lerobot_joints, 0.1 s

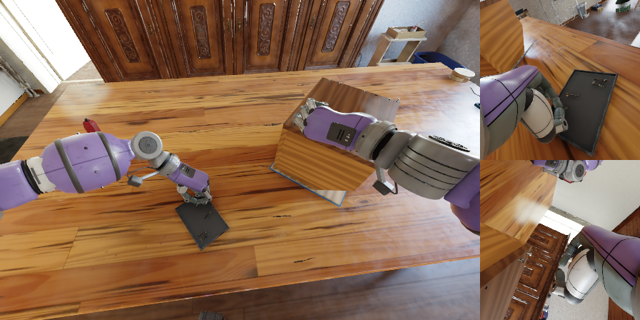R joints 79 65 -69 132 6 -24 -15, 524 -103 277, 97 7 -24, -7 100 1, 1, tips 18 35 107, 18 59 108, 6 43 74, -10 40 66. L joints 68 57 -70 97 105 -58 -61, 382 169 17, -20 -6 -98, -7 100 -4, 0, tips 18 -39 106, 19 -52 108, 7 -44 69, -10 -41 61. Torso joints 432. Base. Head 8 53. Camera 160 11 547, 60 9 -79, 15 -99 0
{"right_j1.pos": 78.5, "right_j2.pos": 65.5, "right_j3.pos": -69.4, "right_j4.pos": 131.7, "right_j5.pos": 5.8, "right_j6.pos": -24.2, "right_j7.pos": -15.3, "right_grip.pos": 1, "right_thumb_x.pos": 17.6, "right_thumb_y.pos": 34.9, "right_thumb_z.pos": 106.6, "right_index_x.pos": 18.2, "right_index_y.pos": 59.2, "right_index_z.pos": 107.8, "right_middle_x.pos": 5.9, "right_middle_y.pos": 43.2, "right_middle_z.pos": 73.9, "right_ring_x.pos": -10.0, "right_ring_y.pos": 39.9, "right_ring_z.pos": 65.9, "left_j1.pos": 68.2, "left_j2.pos": 56.7, "left_j3.pos": -70.1, "left_j4.pos": 96.8, "left_j5.pos": 104.6, "left_j6.pos": -57.8, "left_j7.pos": -60.6, "left_grip.pos": 0, "left_thumb_x.pos": 17.7, "left_thumb_y.pos": -38.6, "left_thumb_z.pos": 105.9, "left_index_x.pos": 19.1, "left_index_y.pos": -51.6, "left_index_z.pos": 107.9, "left_middle_x.pos": 6.9, "left_middle_y.pos": -44.0, "left_middle_z.pos": 69.1, "left_ring_x.pos": -10.3, "left_ring_y.pos": -41.1, "left_ring_z.pos": 61.0, "t1.pos": 432.3, "forward.pos": 0.0, "left.pos": 0.0, "turn_left.pos": 0.0, "pan.pos": 8.5, "tilt.pos": 52.6}

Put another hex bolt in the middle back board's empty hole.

{"right_j1.pos": 78.5, "right_j2.pos": 65.5, "right_j3.pos": -69.4, "right_j4.pos": 131.7, "right_j5.pos": 5.8, "right_j6.pos": -24.2, "right_j7.pos": -15.3, "right_grip.pos": 2, "right_thumb_x.pos": 17.6, "right_thumb_y.pos": 34.6, "right_thumb_z.pos": 106.1, "right_index_x.pos": 18.8, "right_index_y.pos": 59.6, "right_index_z.pos": 107.8, "right_middle_x.pos": 6.2, "right_middle_y.pos": 43.4, "right_middle_z.pos": 73.7, "right_ring_x.pos": -10.0, "right_ring_y.pos": 39.8, "right_ring_z.pos": 65.9, "left_j1.pos": 69.2, "left_j2.pos": 57.9, "left_j3.pos": -69.3, "left_j4.pos": 99.0, "left_j5.pos": 104.9, "left_j6.pos": -58.9, "left_j7.pos": -58.8, "left_grip.pos": 1, "left_thumb_x.pos": 17.8, "left_thumb_y.pos": -39.8, "left_thumb_z.pos": 105.3, "left_index_x.pos": 19.6, "left_index_y.pos": -50.5, "left_index_z.pos": 107.7, "left_middle_x.pos": 6.8, "left_middle_y.pos": -44.1, "left_middle_z.pos": 69.4, "left_ring_x.pos": -10.3, "left_ring_y.pos": -41.0, "left_ring_z.pos": 61.9, "t1.pos": 432.3, "forward.pos": 0.0, "left.pos": -0.1, "turn_left.pos": 0.0, "pan.pos": 8.5, "tilt.pos": 52.6}
